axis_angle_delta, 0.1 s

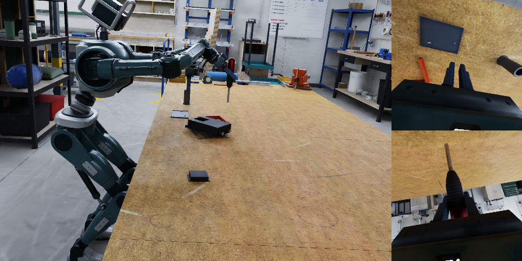R 650 31 263, 77 13 -63, -17 99 0, 33. L 440 270 142, 0 0 -100, 0 100 0, 12. Base. Camera 429 -1713 511, 3 95 -30, 100 -1 6

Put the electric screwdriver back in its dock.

right position: 0.4 0.3 0.2; rotation: 0.06 -0.98 0.21 0.4; gripper: 0.0
left position: 0.0 0.0 0.0; rotation: -0.67 -0.43 0.60 0.1
base: 0.0 0.0 0.0
